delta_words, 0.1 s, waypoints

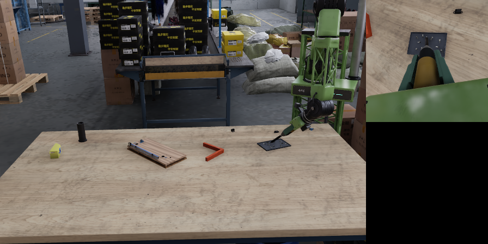R 501 747 1722, -43 72 55, 78 0 62, 34. Base. Camera 845, -1 37 93, 100 3 0

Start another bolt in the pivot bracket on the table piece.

R left 2 down 3 away 2 tipaway 0 close 11 B500501500
